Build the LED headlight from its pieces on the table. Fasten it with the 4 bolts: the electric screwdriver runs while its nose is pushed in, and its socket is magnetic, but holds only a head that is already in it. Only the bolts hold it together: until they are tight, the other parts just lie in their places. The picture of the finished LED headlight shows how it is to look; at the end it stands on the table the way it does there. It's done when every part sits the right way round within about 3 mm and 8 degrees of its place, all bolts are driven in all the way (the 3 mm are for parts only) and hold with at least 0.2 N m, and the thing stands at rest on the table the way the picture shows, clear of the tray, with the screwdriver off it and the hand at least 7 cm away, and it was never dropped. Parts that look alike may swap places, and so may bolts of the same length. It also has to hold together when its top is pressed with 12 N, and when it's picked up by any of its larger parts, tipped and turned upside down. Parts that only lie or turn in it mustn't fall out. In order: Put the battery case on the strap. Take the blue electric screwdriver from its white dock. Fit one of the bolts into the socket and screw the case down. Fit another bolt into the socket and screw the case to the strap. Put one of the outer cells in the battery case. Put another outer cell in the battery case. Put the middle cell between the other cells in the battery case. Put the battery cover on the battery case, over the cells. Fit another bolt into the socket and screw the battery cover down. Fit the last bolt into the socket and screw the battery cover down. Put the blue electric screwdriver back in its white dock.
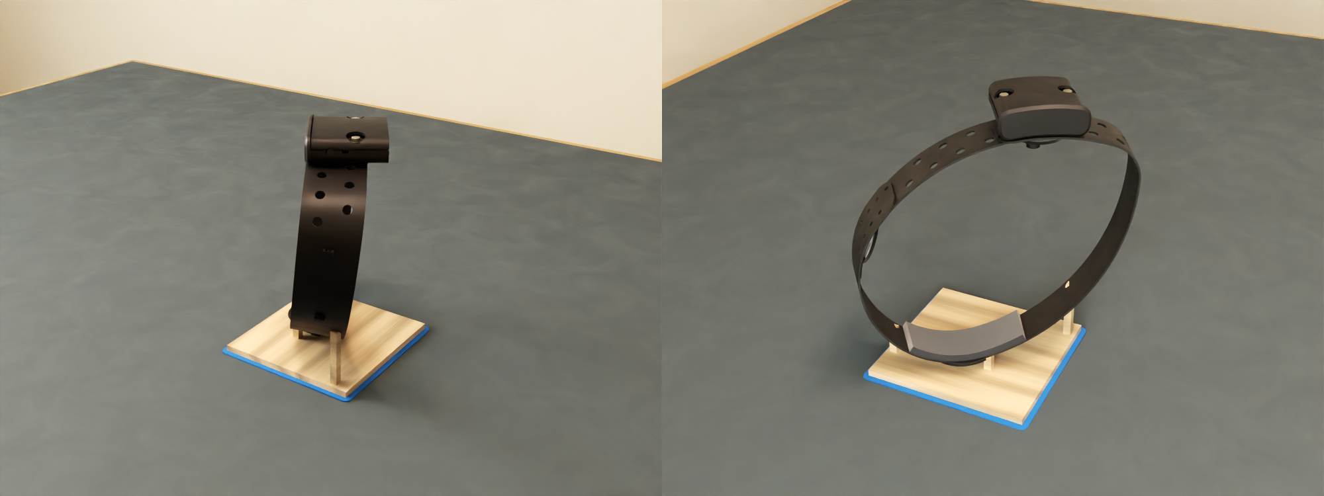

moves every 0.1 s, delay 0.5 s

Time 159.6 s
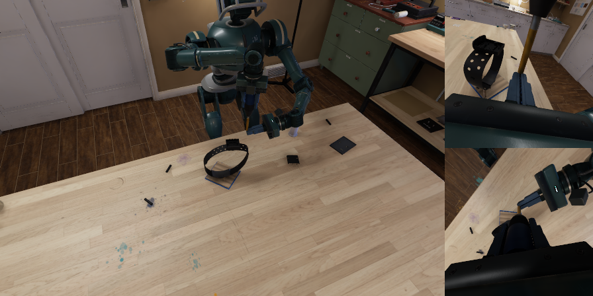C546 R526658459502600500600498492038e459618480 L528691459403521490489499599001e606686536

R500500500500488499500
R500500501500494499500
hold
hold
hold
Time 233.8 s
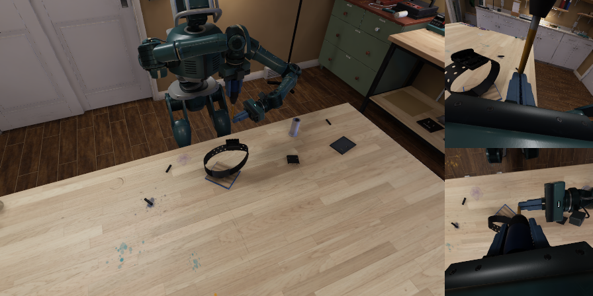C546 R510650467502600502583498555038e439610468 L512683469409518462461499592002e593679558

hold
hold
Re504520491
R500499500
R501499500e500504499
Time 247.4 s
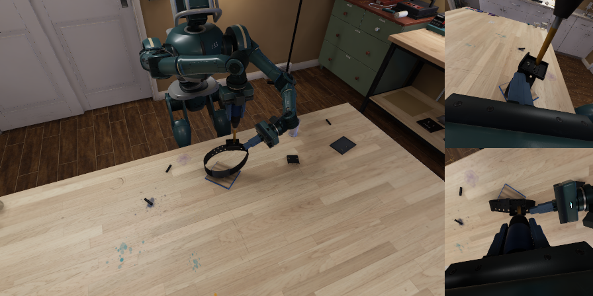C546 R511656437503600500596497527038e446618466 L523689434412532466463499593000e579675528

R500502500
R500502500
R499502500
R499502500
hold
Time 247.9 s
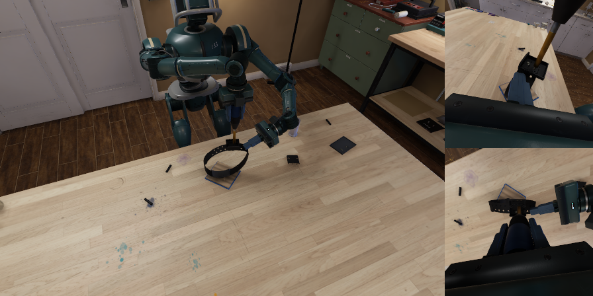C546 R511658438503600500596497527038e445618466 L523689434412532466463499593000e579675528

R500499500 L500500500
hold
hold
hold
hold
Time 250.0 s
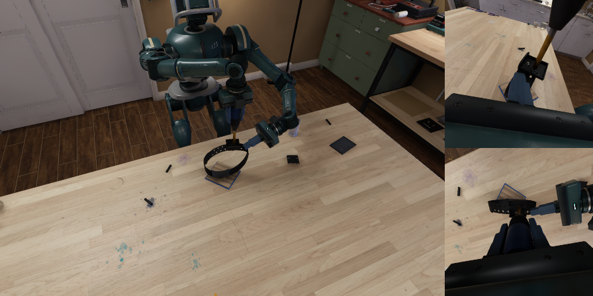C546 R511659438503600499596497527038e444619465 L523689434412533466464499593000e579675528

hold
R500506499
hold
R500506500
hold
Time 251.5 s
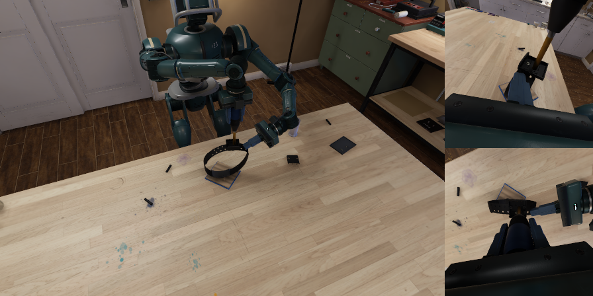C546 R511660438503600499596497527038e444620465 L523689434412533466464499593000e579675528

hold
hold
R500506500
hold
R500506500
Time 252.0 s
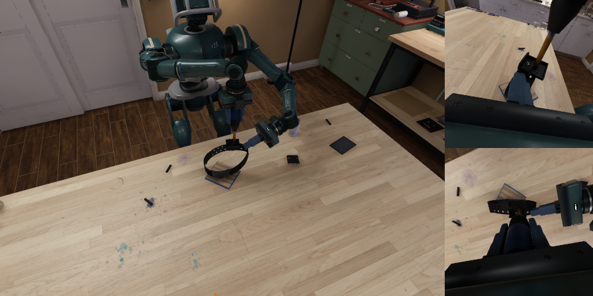C546 R511660438504600499596497527038e444620465 L523689434412533466464499593000e579675528

hold
R500506500
hold
R500507500
hold
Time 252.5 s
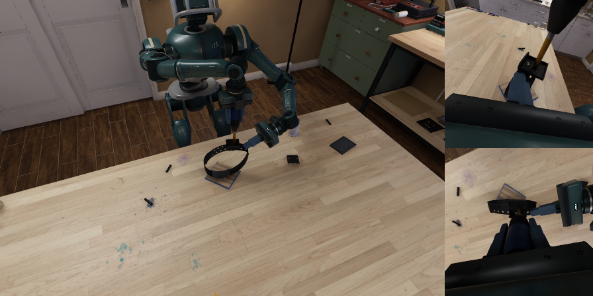C546 R511660438504600499596497527038e444620465 L523689434412533466464499593000e579675528

R500506500
hold
hold
hold
hold
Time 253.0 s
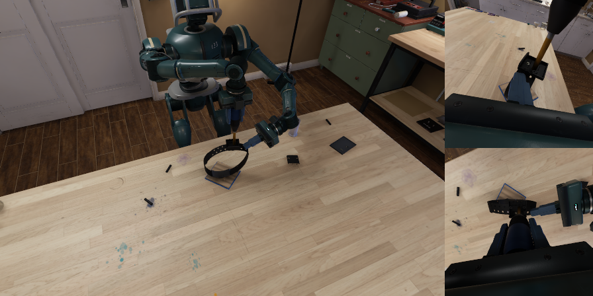C546 R511661438504600499596497527038e444620465 L523689435412533466464499593000e579675528

hold
R500503500
R500498499
R500493500
R500490500
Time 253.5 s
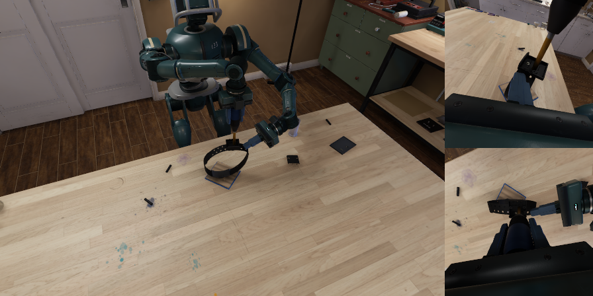C546 R511660438504600499596497527038e444620465 L523689434412533466464499593000e579675528

R500481500
R500474500
R500478501
hold
R500497500
hold
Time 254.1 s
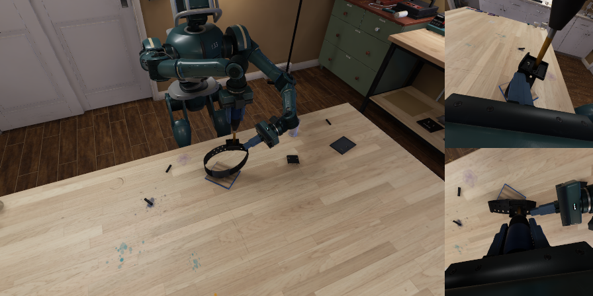C546 R511657437503600500596497527038e446618466 L523689434412533466464499593000e579675528

hold
hold
hold
hold
hold
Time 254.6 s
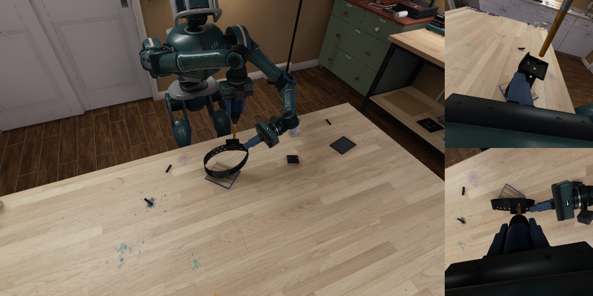C546 R511651437503600500596497527038e447616468 L523689434412533466464499593000e579675528

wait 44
R500498500 L500499500
R500490500 L502494501
R500481501 L505488503
R500476501 L512482506
R499477500 L518478509
R499484500 L517475508
L511474506
L504481503
hold
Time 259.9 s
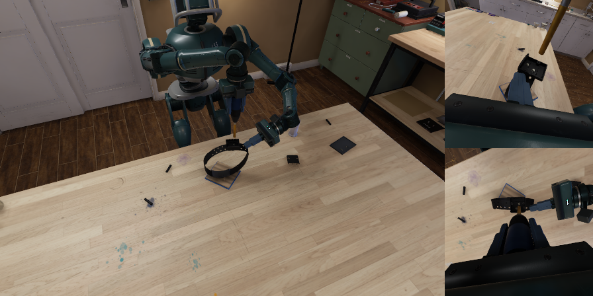C546 R511646437503600500596497527038e450613470 L524686435412533466464499593000e581673529

hold
hold
L500500500
B500499500
B500497500
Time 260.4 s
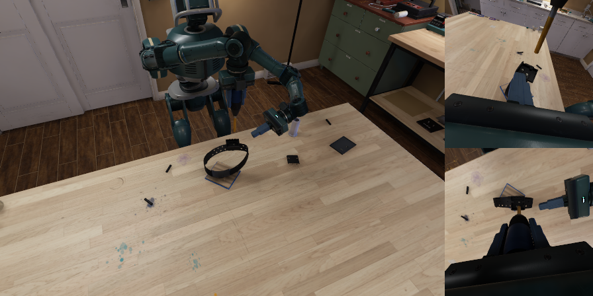C546 R511641437503600500596497527038e451612472 L530675438412533466464499593000e585669532

B500494500
B500491500
B500487500
B500484500
B500481500
B500479500
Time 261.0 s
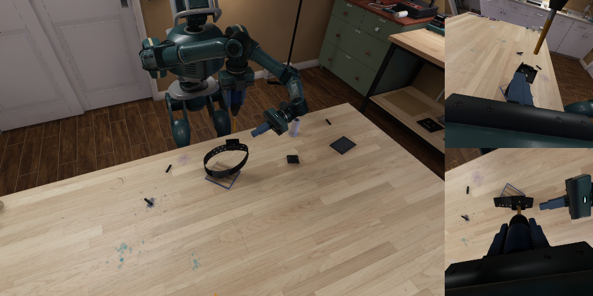C546 R510641437503600500596497527038e450612471 L529675438412533466464499593000e584669531

B500476500
B500474500
B500471500
B499469500
B499467500
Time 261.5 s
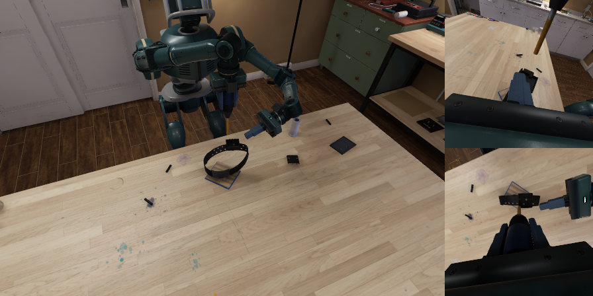C546 R502641434503600500596497527038e442612468 L521675434412533466464499593000e575669528

B500465500
B500464500
B500463499
B500462499
B500460500
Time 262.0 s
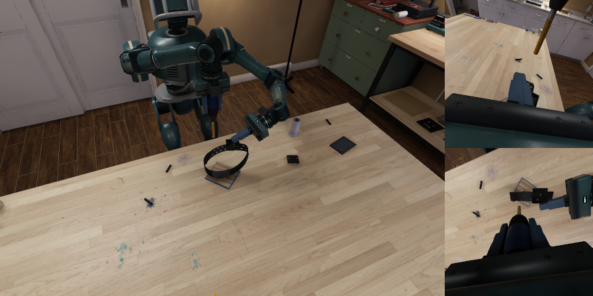C546 R487641428503600500596497527038e428612463 L507675429412533466464499593000e561669522

B500459500
B500459500
B500460500
B499460500
B499460500
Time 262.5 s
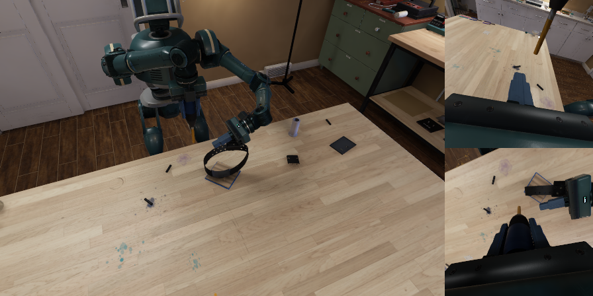C546 R468641421503600500596497527038e409612455 L488675421412533466464499593000e542669515

B500460500
B500461500
B500462500
B500464500
B500465500
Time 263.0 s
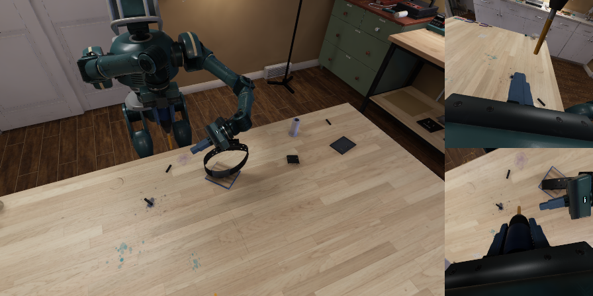C546 R448641413503600500596497527038e389612448 L468675414412533466464499593000e522669507

B500467500
B500469500
B500471499
B499473499
B499476500
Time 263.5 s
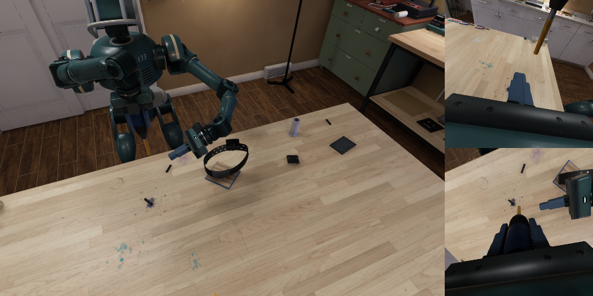C546 R430641406503600500596497527038e370612440 L449675407412533466464499593000e504669500

B500479500
B500482500
B500484500
B500487500
B500490500
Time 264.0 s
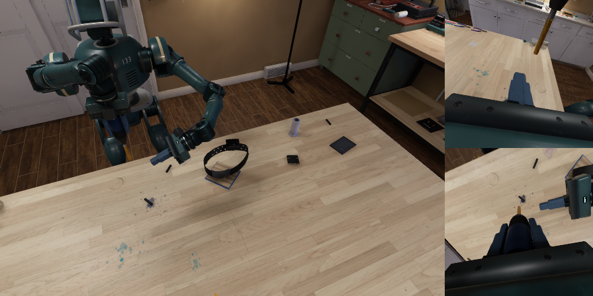C546 R415641400503600500596497526038e356612435 L435675401412533466464499593000e490669494

B500494500
B500497500
hold
hold
hold
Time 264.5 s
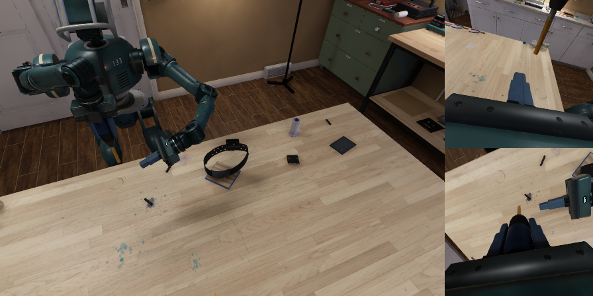C546 R408641398503600500596497526038e349612432 L428675398412533466464499593000e482669492

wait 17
L501506506503497497500
L504517515509493492500
L507526525514489487500
L509530532517487484500
L510532535519486483500
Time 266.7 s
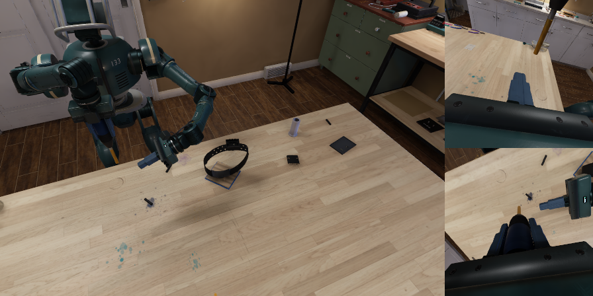C546 R407641397503600500596497526038e348612432 L427675398412533466464499593000e482669491

L509533535519486483500
L509533535519485482500
L510533536520485482500
L511531537520485483500
L511530538519486483500
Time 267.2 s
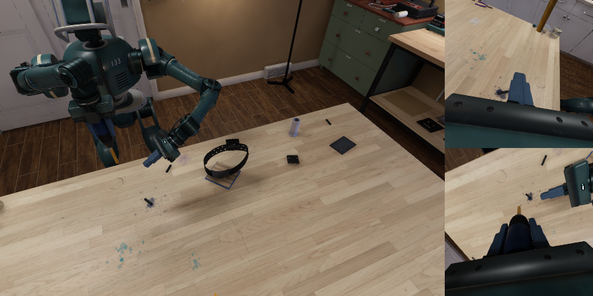C546 R407641397503600500596497526038e348612432 L430686409427557462447489584000e491662503

L511529538519486483500
L510529537520485483500
L509530535519486483500
L509530532517487484500
L507529524513490488500
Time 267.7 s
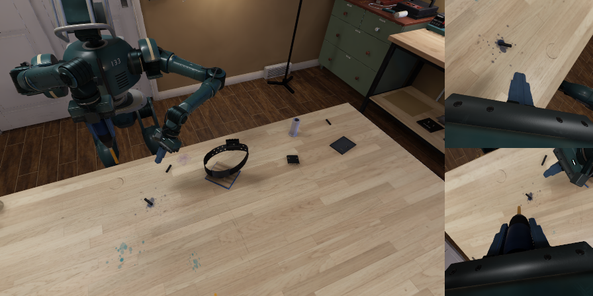C546 R407641397503600500596497526038e348612432 L434703427459587472423484561000e494655508

L503527514507495494500
L501521506503498498500
hold
L500502500
hold
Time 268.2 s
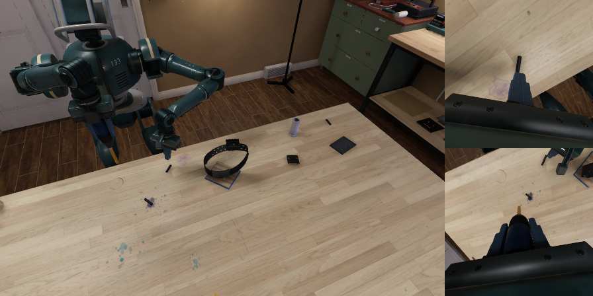C546 R407641397503600500596497526038e348612432 L439719444492600496407494536000e492656503

hold
hold
hold
hold
hold
hold
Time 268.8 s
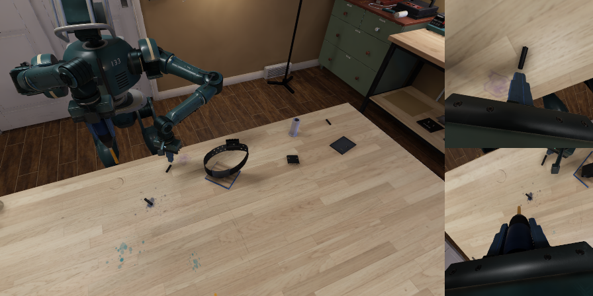C546 R407641397503600500596497526038e348612432 L440726447495600501406495533000e491658502

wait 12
L499501498503500500515
L497504493509500502500
L495507488514501505500
L495508486516501506500e483503472
L496506488513501505500
L498502493507501503500
L499500498502500501500
hold
hold
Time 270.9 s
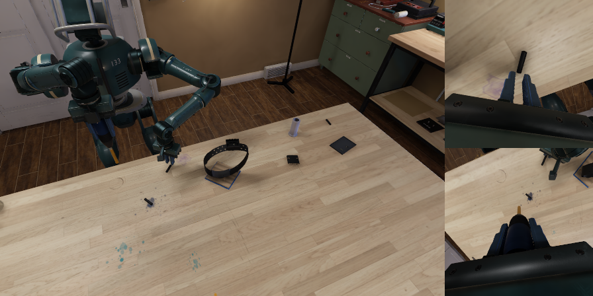C546 R407641397503600500596497526038e348612432 L439728443490598515406486532015e486660493

hold
hold
hold
hold
hold
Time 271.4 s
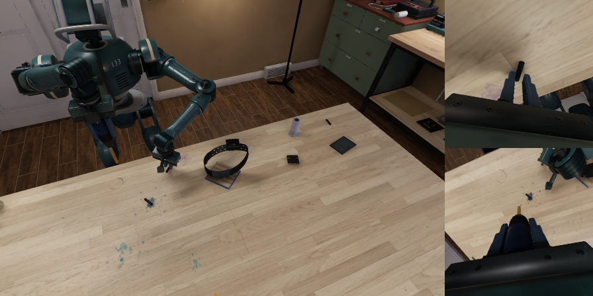C546 R407641397503600500596497526038e349612432 L438730441487596524407480531015e484660490

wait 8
L500501501
L499504501
L499506501
L500507500
L500506500
hold
hold
hold
hold
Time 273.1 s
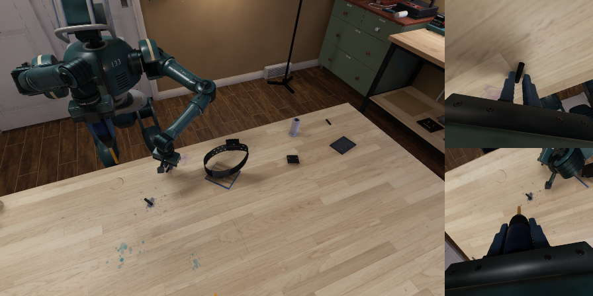C546 R407641397503600500596497526038e349612432 L438732441487596524407480531015e483661490

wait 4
L500501501500500500497
L500501501500500500496
hold
L499500500500500500497
hold
hold
hold
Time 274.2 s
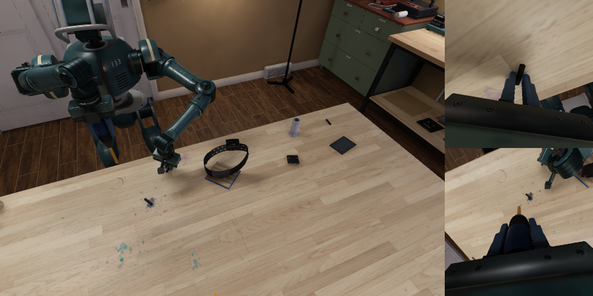C546 R407641397503600500596497526038e349612432 L438732441488596524407480531011e483661490

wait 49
L501497501
L502488501
L505478500499499500500
L513471499498498500500
L522468499498496499500
L532467499497494498500
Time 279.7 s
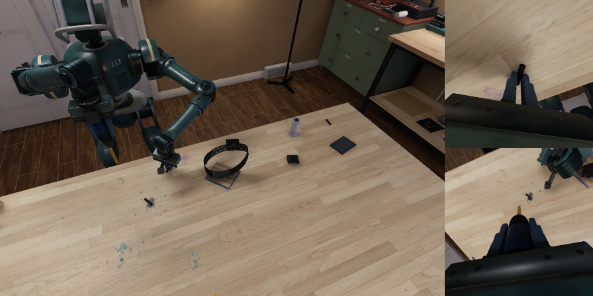C546 R407641397503600500596497526038e349612432 L438732441488596524407480531010e483661490

L537466498497493498500
L539465497496493498500
L538465496496493497500
L538466497496493497500
L538466497496493498500
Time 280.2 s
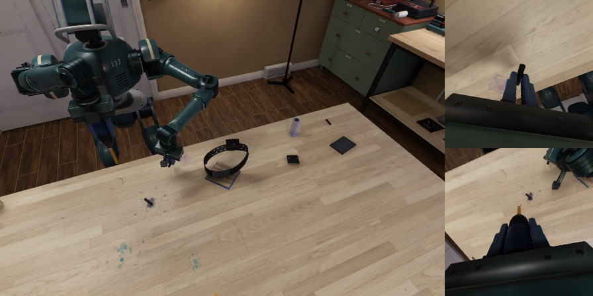C546 R407641397503600500596497526038e349612432 L445719441488597521406482527010e488654496

L540465498496493498500
L540465498496493497500
L539466498496494497500
L539467498496494497500e502485508
L539466498496493497500
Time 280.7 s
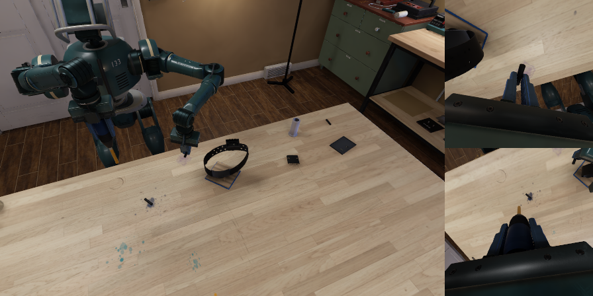C546 R407641397503600500596497526038e349612432 L465701439489599512402488516010e494646505

L540469498496493498500
L541478499496493498500
L540489498496493498500
L533503498497495498500
L524514498498497498500
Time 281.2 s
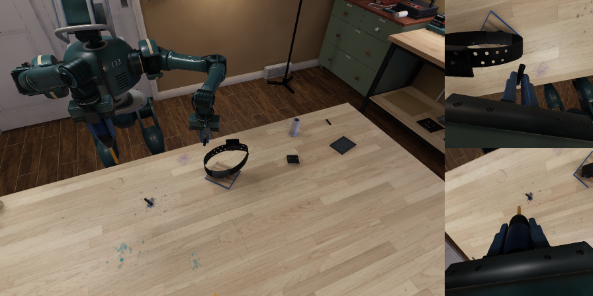C546 R407641397503600500596497526038e349612432 L486683437493600503400493505010e495639510

L513522499499498499500
L505521499
L500512499
L499504500
hold
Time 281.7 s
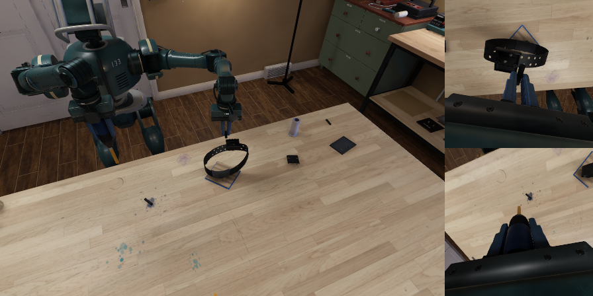C546 R407641397503600500596497526038e349612432 L505677436496600496400495494010e496638511

L500500500
hold
hold
hold
hold
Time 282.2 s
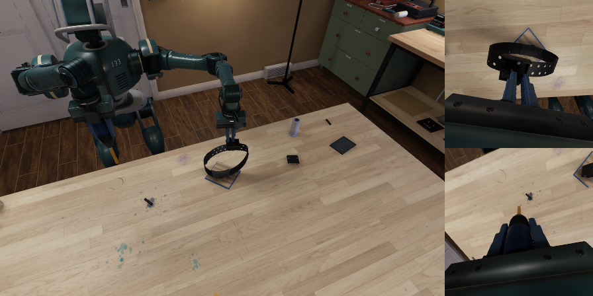C546 R407641397503600500596497526038e349612432 L508684436496600496400496493010e496641512

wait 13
L500500500500500500497
L500501501
L500503502
L500504502
L500504501
L500503500
hold
hold
hold
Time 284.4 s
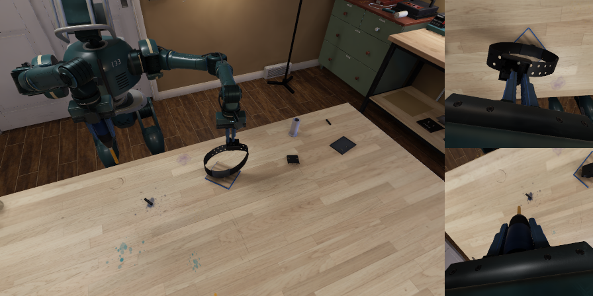C546 R407641397503600500596497526038e349612432 L508684436496600496400496493009e496641512

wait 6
L500502500
hold
L500503501
L500502501
L500502501
L500502500
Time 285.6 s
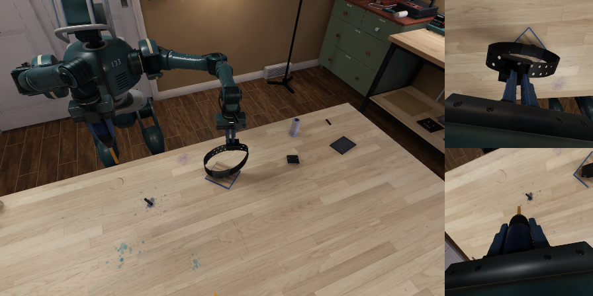C546 R407641397503600500596497526038e349612432 L508685436496600496400496493009e496641512

L500501500
hold
hold
hold
hold
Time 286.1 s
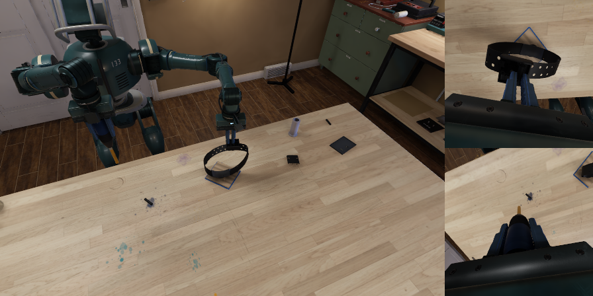C546 R407641397503600500596497526038e349612432 L508687436496600496400496493009e496642513

hold
hold
hold
L500500500500500500504
hold
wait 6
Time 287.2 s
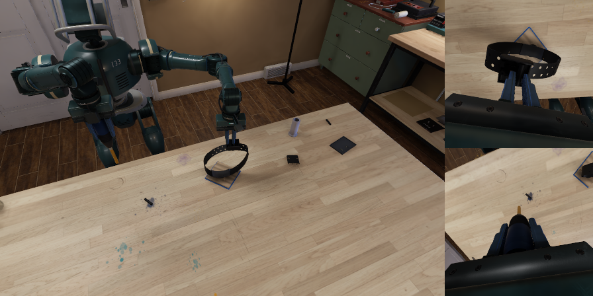C546 R407641397503600500596497526038e349612432 L508687436496600496400496493013e496642512

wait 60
L500498500
L500494501
L500487500
L499479499499501500500
L493479495500506500496
L480493488500516500500
L469509481501526499496
L464518480501530499497
L462520480501531499500e493503482
L462520479500531500497
